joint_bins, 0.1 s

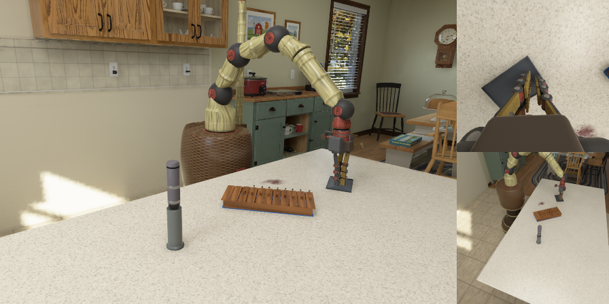R joints -4 32 30 72 1 42 10, 708 50 37, 5 1 -100, -10 -99 -2, 10. Torso joints 154. Base. Camera 1307 -1064 474, -72 64 -27, 66 75 2

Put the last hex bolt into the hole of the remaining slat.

128 129 127 127 128 130 105 20 128 128 128 128
